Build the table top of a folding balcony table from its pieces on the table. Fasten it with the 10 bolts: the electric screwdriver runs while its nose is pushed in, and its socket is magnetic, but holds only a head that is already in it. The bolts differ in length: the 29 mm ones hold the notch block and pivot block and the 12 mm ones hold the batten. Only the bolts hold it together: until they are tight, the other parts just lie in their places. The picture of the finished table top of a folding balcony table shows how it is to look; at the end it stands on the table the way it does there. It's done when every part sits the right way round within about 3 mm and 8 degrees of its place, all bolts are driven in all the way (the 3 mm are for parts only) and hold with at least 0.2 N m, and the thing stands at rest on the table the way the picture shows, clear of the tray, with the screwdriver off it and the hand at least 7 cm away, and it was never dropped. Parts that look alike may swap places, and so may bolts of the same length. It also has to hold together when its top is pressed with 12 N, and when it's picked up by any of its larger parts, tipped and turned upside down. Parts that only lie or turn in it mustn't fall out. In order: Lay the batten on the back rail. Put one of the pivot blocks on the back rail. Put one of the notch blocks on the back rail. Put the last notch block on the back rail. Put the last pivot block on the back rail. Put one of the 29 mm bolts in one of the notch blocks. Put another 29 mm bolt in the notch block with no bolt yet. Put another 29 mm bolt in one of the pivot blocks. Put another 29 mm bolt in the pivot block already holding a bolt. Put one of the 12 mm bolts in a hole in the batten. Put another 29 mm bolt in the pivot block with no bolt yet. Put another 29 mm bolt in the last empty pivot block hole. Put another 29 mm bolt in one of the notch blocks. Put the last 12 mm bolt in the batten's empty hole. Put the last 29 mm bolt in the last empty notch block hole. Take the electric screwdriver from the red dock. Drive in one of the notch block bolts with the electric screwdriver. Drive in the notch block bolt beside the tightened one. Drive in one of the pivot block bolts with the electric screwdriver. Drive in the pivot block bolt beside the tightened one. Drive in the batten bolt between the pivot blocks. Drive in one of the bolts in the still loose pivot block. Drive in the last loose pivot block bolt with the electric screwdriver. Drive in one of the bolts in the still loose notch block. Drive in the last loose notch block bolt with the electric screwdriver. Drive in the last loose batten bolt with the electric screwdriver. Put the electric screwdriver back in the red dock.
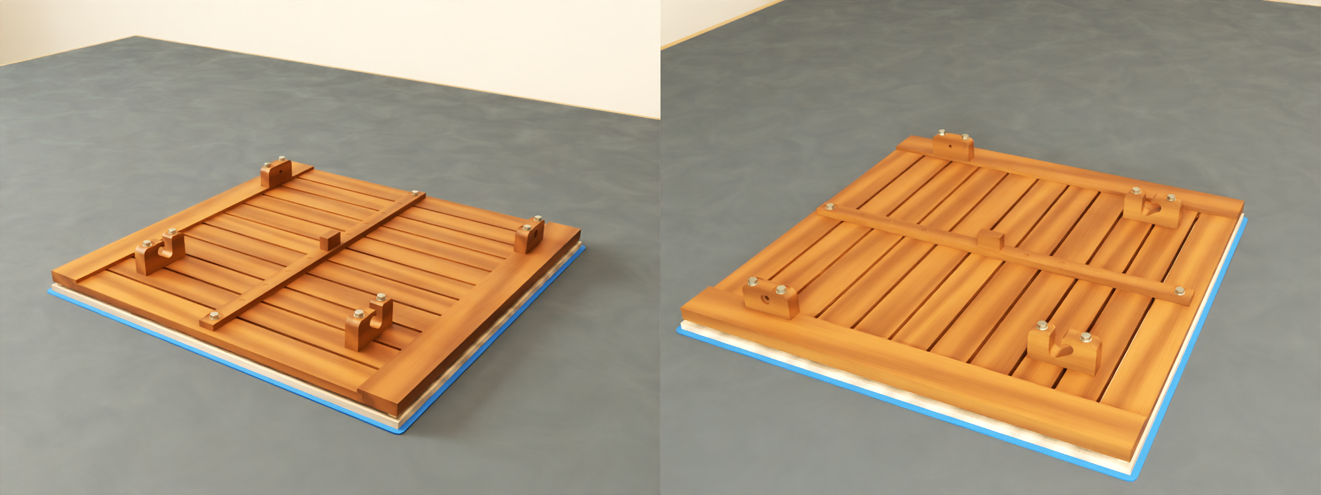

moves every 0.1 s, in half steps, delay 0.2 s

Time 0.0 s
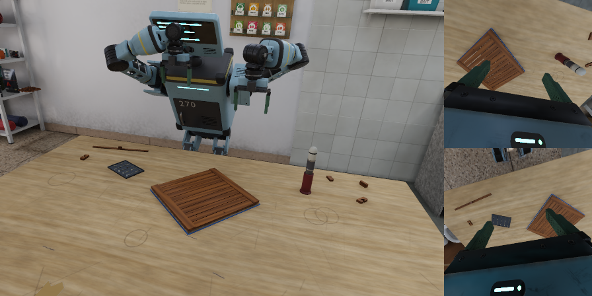C524 R451570570500600500597500477110e382547584 L532583523500600499597500477110e584536579

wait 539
E505506
E524526
E550554
E570576
E572577
E559565
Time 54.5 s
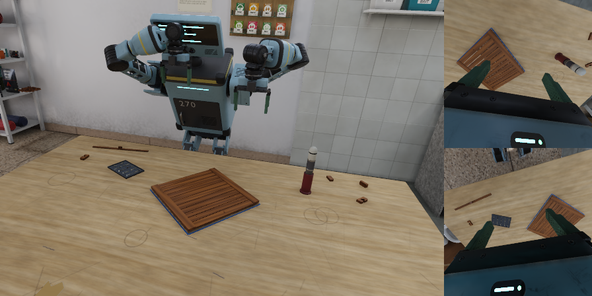C524 R451570570500600500597500477110e382547584 L532583523500600499597500477110e584536579

hold
hold
hold
hold
hold
